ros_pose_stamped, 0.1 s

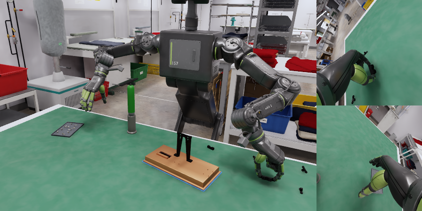R 411 -309 137, 0 0 -100, 100 0 0, 96, tips 15 -12 123, 21 106 124, 4 106 125, -13 107 122, -28 104 102. L 454 466 35, -11 -1 -99, 0 -100 1, 22, tips 15 -22 125, 15 -73 125, 6 -45 63, -10 -43 56, -22 -41 51. Base. Camera 1268 457 562, -83 -43 -36, -46 89 1
right_pose: {position: {x: 0.4107, y: -0.3089, z: 0.1368}, orientation: {x: -0.706, y: -0.708, z: -0.002, w: 0.000}}
right_gripper: {position: 0.0960}
right_thumb: {thumb_x: 0.0150, thumb_y: -0.0120, thumb_z: 0.1231}
right_index: {index_x: 0.0211, index_y: 0.1057, index_z: 0.1242}
right_middle: {middle_x: 0.0040, middle_y: 0.1062, middle_z: 0.1253}
right_ring: {ring_x: -0.0125, ring_y: 0.1067, ring_z: 0.1216}
right_little: {little_x: -0.0282, little_y: 0.1044, little_z: 0.1022}
left_pose: {position: {x: 0.4542, y: 0.4663, z: 0.0354}, orientation: {x: 0.998, y: 0.002, z: -0.056, w: 0.003}}
left_gripper: {position: 0.0216}
left_thumb: {thumb_x: 0.0150, thumb_y: -0.0223, thumb_z: 0.1246}
left_index: {index_x: 0.0147, index_y: -0.0729, index_z: 0.1253}
left_middle: {middle_x: 0.0064, middle_y: -0.0450, middle_z: 0.0627}
left_ring: {ring_x: -0.0098, ring_y: -0.0427, ring_z: 0.0557}
left_little: {little_x: -0.0218, little_y: -0.0415, little_z: 0.0510}
base: {forward: 0.0000, left: 0.0000, turn_left: 0.000}

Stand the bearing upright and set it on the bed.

right_pose: {position: {x: 0.4105, y: -0.3089, z: 0.1369}, orientation: {x: -0.706, y: -0.708, z: -0.002, w: 0.000}}
right_ring: {ring_x: -0.0126, ring_y: 0.1067, ring_z: 0.1216}
left_pose: {position: {x: 0.4531, y: 0.4656, z: 0.0363}, orientation: {x: 1.000, y: 0.001, z: 0.021, w: 0.004}}
left_gripper: {position: 0.0065}
left_thumb: {thumb_x: 0.0157, thumb_y: -0.0350, thumb_z: 0.1219}
left_index: {index_x: 0.0161, index_y: -0.0606, index_z: 0.1226}
left_middle: {middle_x: 0.0065, middle_y: -0.0443, middle_z: 0.0628}
left_ring: {ring_x: -0.0107, ring_y: -0.0424, ring_z: 0.0559}
left_little: {little_x: -0.0214, little_y: -0.0413, little_z: 0.0515}
